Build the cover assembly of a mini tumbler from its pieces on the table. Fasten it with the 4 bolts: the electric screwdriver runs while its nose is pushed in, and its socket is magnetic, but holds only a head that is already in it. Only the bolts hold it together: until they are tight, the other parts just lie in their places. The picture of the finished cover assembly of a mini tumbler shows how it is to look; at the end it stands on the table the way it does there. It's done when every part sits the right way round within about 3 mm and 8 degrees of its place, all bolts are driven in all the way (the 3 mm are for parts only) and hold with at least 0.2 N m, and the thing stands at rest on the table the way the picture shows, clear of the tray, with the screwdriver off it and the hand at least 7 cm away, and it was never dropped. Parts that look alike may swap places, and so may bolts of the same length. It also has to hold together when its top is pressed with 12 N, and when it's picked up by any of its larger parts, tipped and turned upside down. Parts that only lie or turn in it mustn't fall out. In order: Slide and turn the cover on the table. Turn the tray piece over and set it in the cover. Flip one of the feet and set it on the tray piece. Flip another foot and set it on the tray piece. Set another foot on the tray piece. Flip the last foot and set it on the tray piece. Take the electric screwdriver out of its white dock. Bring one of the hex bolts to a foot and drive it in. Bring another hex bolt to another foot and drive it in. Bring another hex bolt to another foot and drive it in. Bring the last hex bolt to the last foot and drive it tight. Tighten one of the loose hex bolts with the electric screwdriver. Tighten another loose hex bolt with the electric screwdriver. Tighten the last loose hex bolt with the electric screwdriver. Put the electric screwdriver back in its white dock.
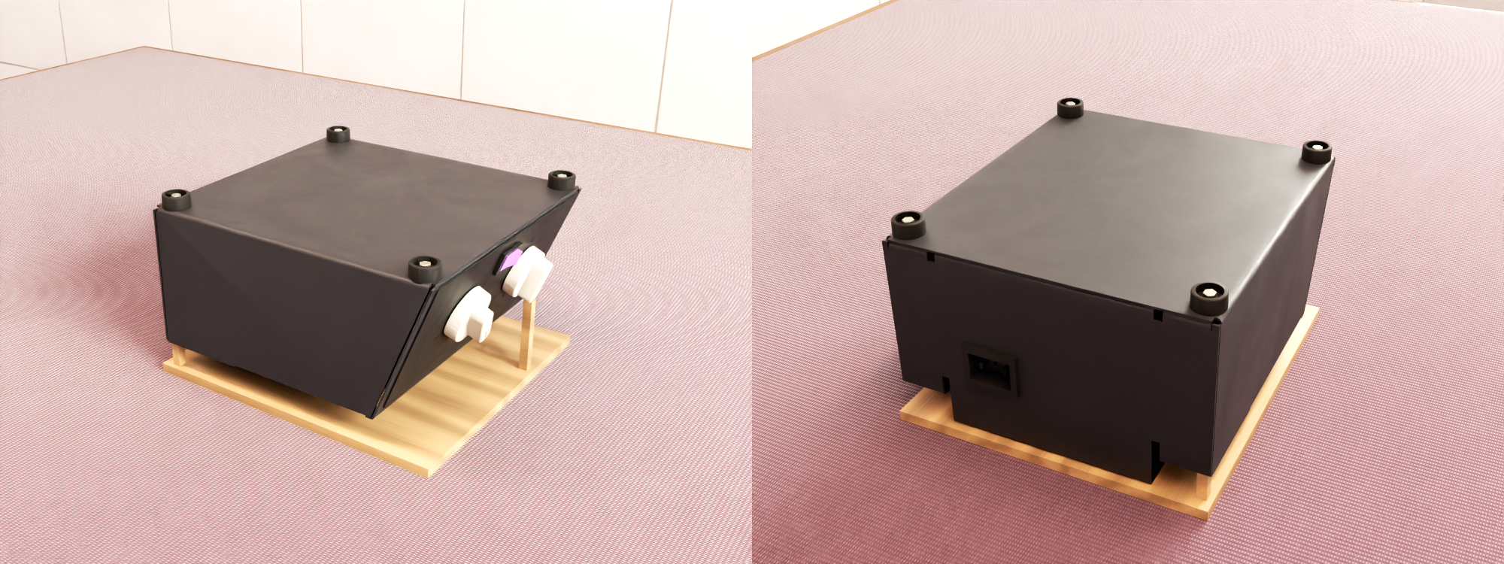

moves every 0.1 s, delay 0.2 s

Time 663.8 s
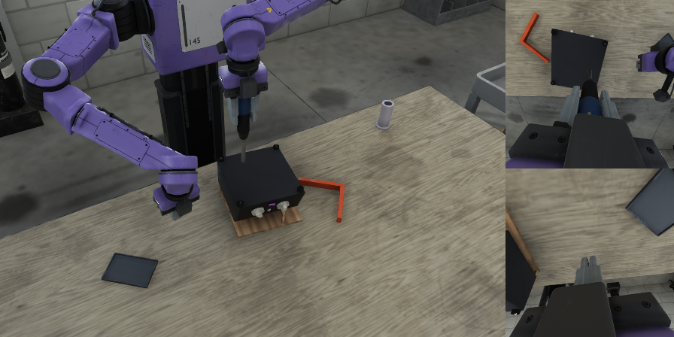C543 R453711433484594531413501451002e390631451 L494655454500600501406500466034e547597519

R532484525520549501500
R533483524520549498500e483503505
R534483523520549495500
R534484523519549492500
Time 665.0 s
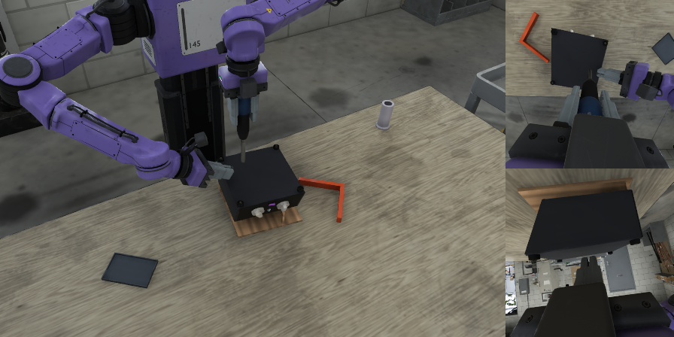C543 R487696455577553537457500590002e373634459 L494655454500600501406500466034e547599519

R511499503
R506499502
R502499501500501500500
hold
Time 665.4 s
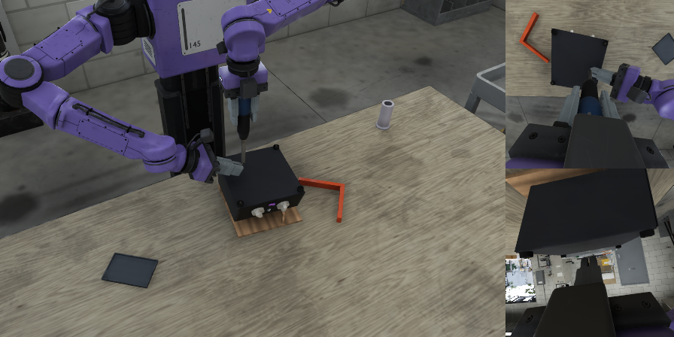C543 R492695456582549530465500594002e373634459 L494655454500600501406500466034e547599519

hold
R500500500
hold
hold
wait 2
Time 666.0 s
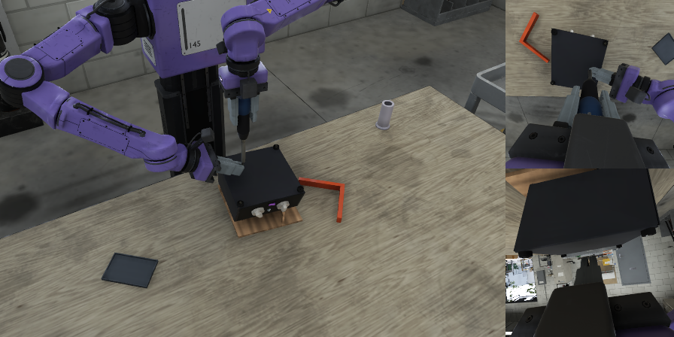C543 R492695456582549530466500594002e373634459 L494655454500600501406500466034e547599519

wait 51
L500499501500502500500
L499500502500507500500
L499502504500514500500
L499505506500520500500
L499506507500521500500e508511499
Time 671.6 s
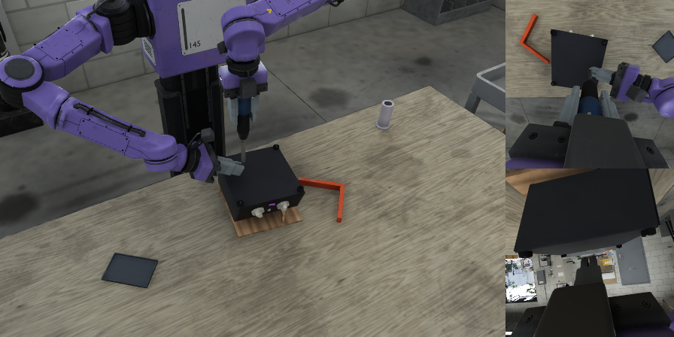C543 R492695456582549530466500594002e373634459 L494655455500600501405500470034e547599519

L500507506500516500500
L500506504500509500500
hold
L499502500
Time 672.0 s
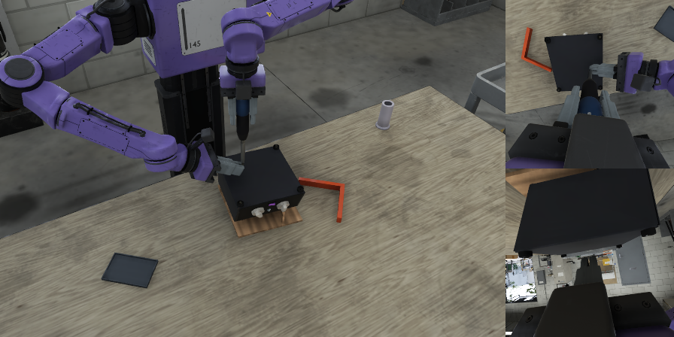C543 R492695456582549530466500594002e373634459 L494658457500600501400500492034e550602519

L500502499
hold
L501501501500497500500
L501501502500495500500
